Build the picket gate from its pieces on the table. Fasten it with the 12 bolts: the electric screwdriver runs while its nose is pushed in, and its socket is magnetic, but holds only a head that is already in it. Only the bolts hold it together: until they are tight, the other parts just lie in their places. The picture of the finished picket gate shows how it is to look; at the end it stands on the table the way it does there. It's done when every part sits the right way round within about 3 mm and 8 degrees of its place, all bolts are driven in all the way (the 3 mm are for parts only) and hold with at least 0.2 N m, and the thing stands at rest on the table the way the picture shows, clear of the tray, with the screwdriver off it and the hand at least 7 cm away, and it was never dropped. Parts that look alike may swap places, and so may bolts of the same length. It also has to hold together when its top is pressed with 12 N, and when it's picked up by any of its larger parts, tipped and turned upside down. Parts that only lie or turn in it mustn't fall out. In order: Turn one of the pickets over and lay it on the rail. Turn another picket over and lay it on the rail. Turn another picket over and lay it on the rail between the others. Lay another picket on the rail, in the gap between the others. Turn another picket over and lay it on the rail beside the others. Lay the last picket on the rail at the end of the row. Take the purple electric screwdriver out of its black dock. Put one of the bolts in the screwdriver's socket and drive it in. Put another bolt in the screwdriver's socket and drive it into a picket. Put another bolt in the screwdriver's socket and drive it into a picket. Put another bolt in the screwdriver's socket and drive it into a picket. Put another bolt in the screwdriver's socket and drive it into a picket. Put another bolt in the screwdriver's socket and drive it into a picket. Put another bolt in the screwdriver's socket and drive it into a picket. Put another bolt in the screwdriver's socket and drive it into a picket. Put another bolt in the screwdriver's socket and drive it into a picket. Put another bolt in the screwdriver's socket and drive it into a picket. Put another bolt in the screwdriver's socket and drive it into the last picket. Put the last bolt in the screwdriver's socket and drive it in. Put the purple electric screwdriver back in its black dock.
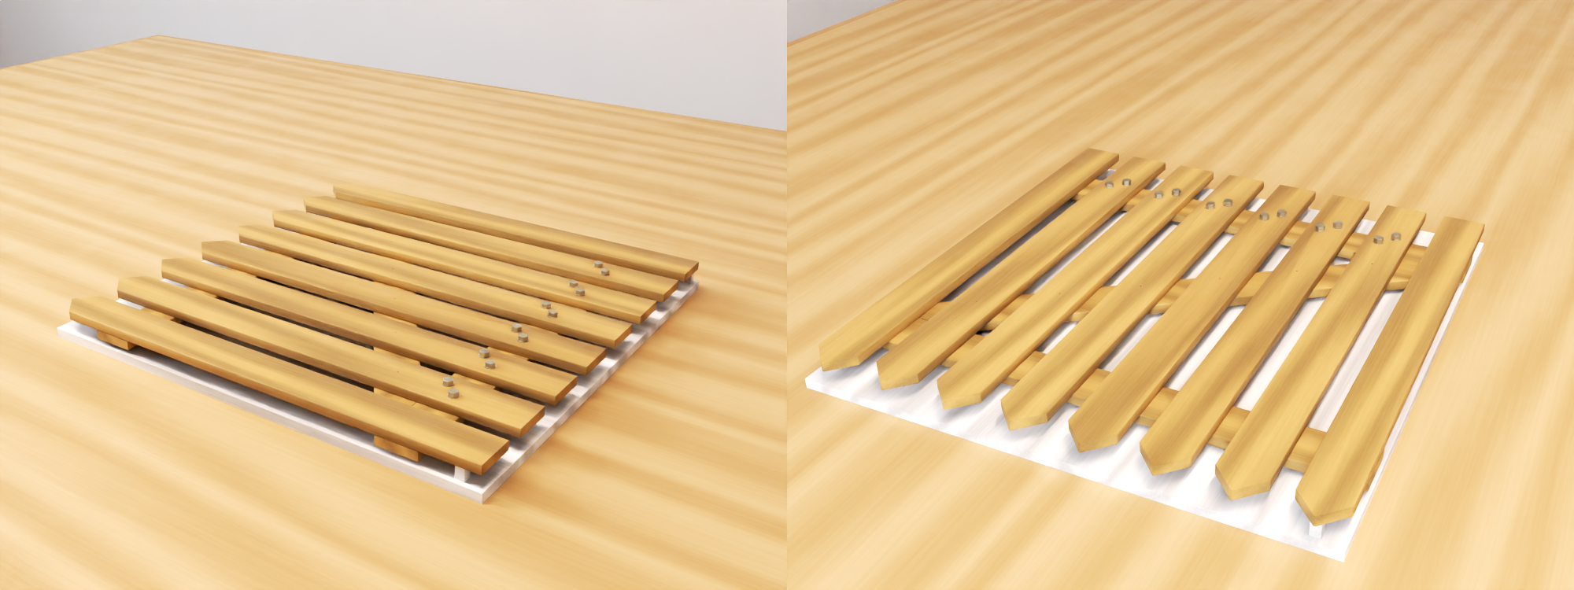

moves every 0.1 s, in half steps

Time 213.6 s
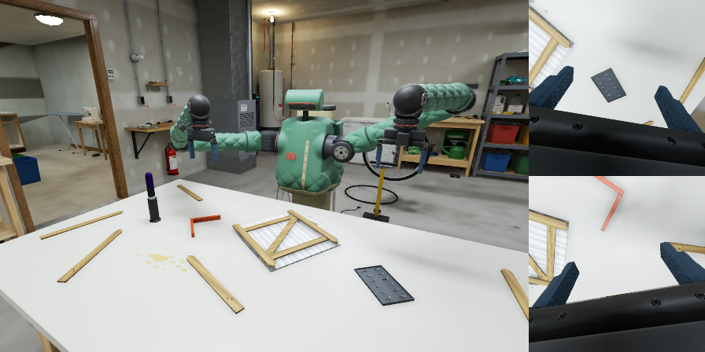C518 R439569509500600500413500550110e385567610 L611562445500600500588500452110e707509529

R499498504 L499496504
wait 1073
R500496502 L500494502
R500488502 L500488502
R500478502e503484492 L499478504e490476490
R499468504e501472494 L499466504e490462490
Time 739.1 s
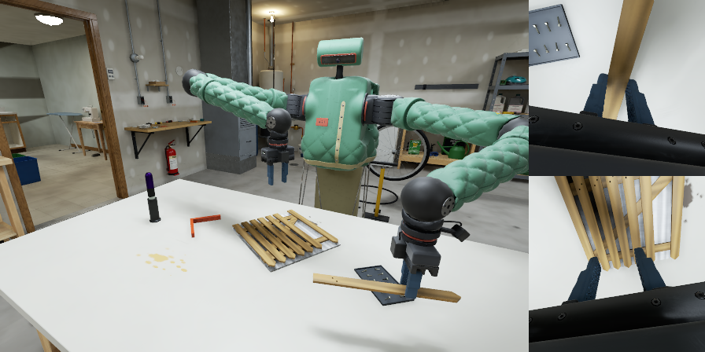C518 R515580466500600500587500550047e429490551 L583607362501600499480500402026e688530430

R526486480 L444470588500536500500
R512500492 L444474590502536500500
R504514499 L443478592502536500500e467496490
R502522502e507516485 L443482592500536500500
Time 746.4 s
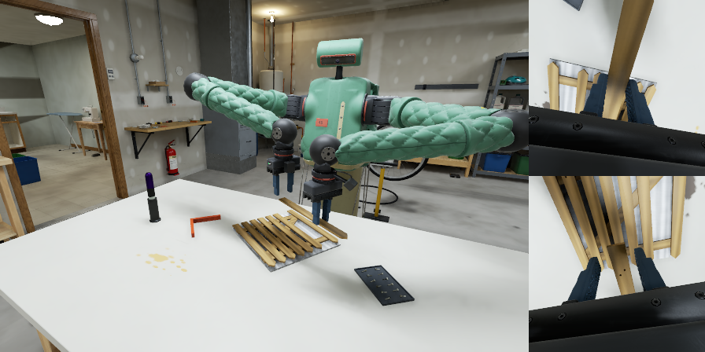C518 R520589462501600501587499550047e432495544 L545595419500600500414500448026e671526426

R501526504
R501524504502500498500
R501520504
R499514504
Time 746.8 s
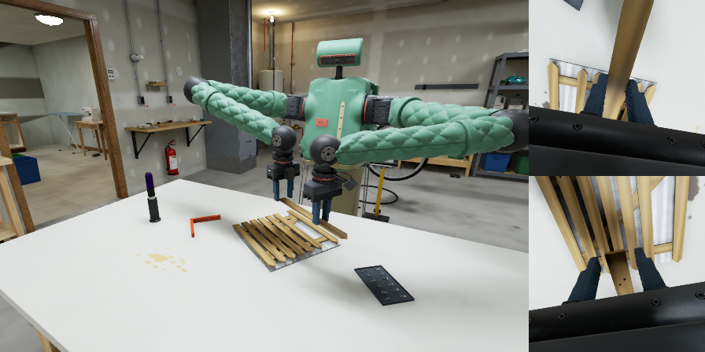C518 R520594462502600502586497550047e432498543 L545595419500600500414500448026e671526426

R499508504
hold
hold
R500498502498500500460
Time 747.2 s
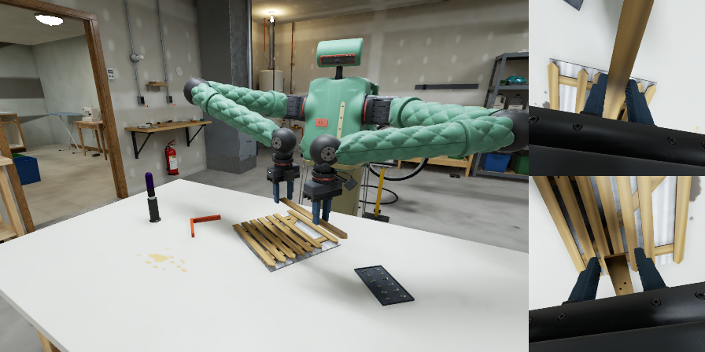C518 R520596462502600502586498550047e432499543 L545595419500600500414500448026e671526426

R500498502498500500460
R500498502500500500460
R500496502500500500460
hold
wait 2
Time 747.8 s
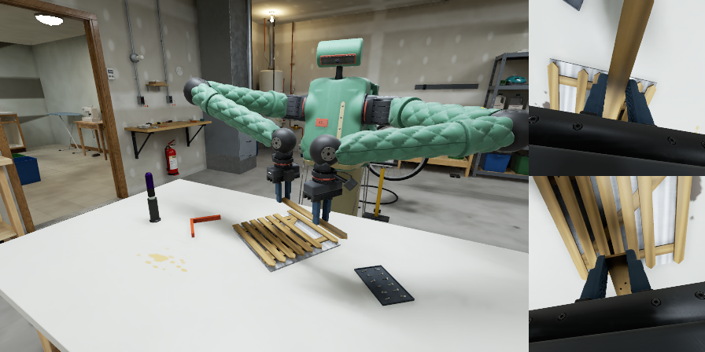C518 R520596462502600502586498550026e432499543 L545595419500600500414500448026e671526426

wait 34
L499496504498500500514
L499496504498500500512
hold
hold
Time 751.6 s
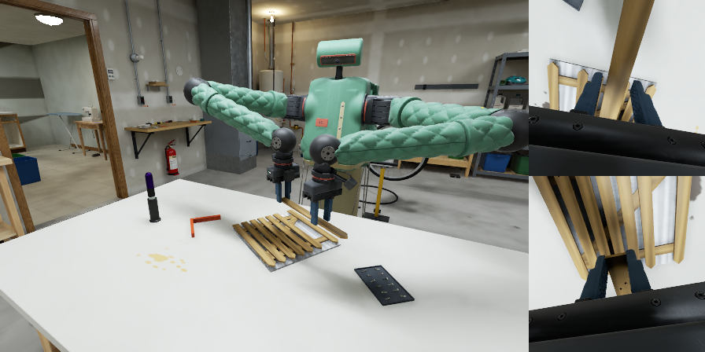C518 R520596462502600502586498550026e432499543 L545595419500600499414500448039e671525426

L500494502
L500486502
R499498506 L500474502
R500498510 L500460502
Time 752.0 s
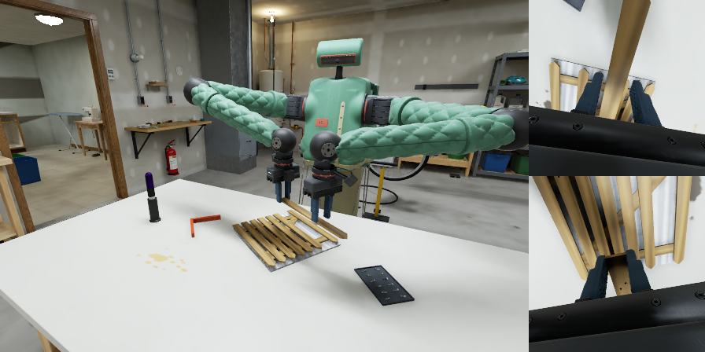C518 R520596462502600502586498550026e432499543 L545591419500600499414500448038e671524426

R501500520 L504448503
R502504535 L509440506
R503510555e487506518 L523444508
R501514573 L539456511
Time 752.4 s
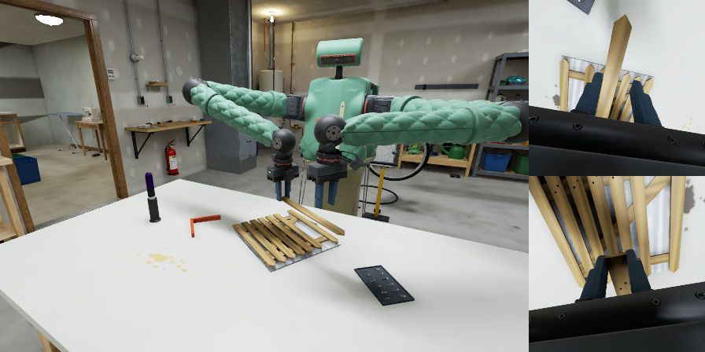C518 R520598471502600501586498550026e430499546 L549581419500600499414500448038e674520426

R501520586500502502500 L559472512
R504530592 L580490516
R505534590e478522531 L592508518
R505540590500500500500 L596518519
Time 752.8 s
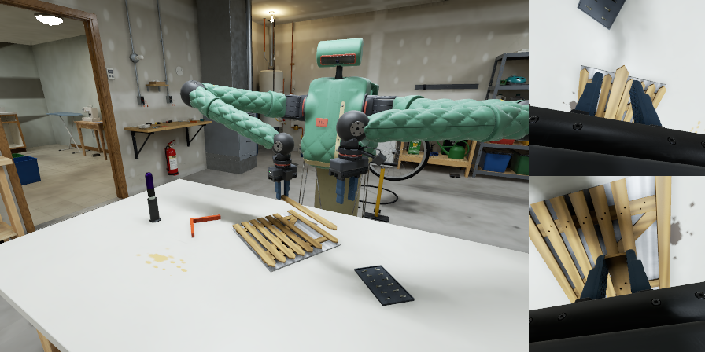C518 R521605490501600501587499549026e425502554 L566580423500600499414499448038e690520430

R503544588 L592524518
R503548586e483534526 L590530518
R502554584500502500500 L590538520e577516534
R500554579 L590542520
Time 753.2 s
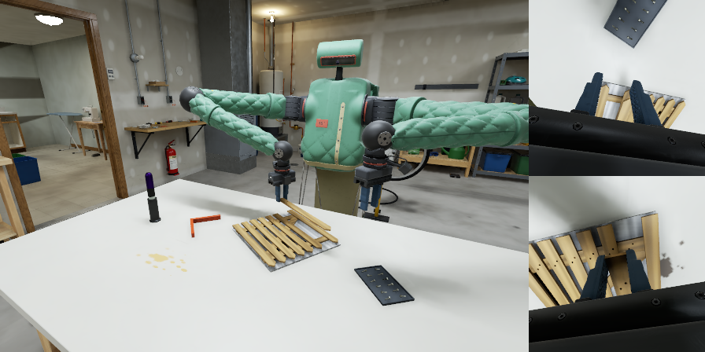C518 R522614505501600501587499549026e421508561 L583586426500600499414499448038e709523438

R500552567500500502500 L582540518
R501552553e493540505 L572540517
R500548535 L554532514
R499540520 L539524509
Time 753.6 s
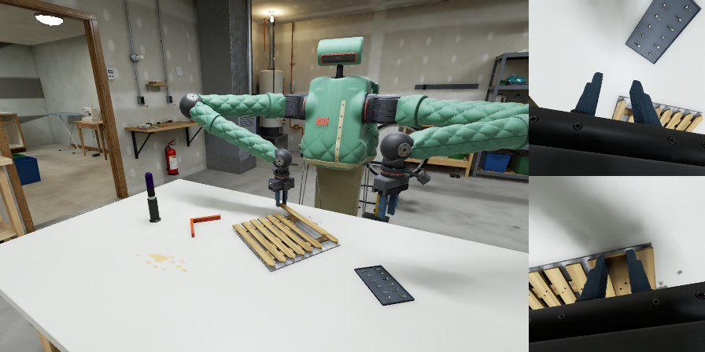C518 R522627517500600501587500549026e419516563 L600596429500600499414500448038e723524446

R498532512 L521516506
R499516504
R499508504
hold
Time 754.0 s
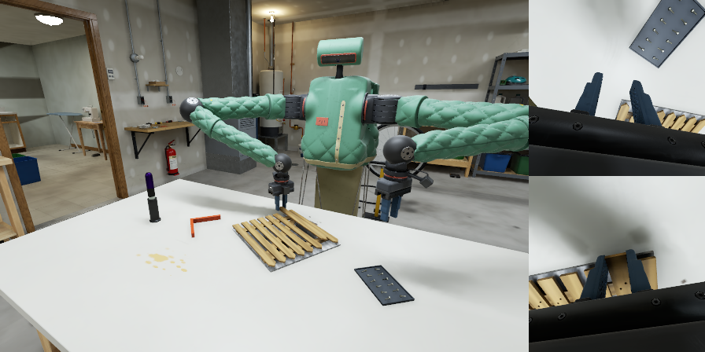C518 R522630518500600501587500549026e419520563 L602597429500600499414500448038e725525448

hold
hold
hold
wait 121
R500502502
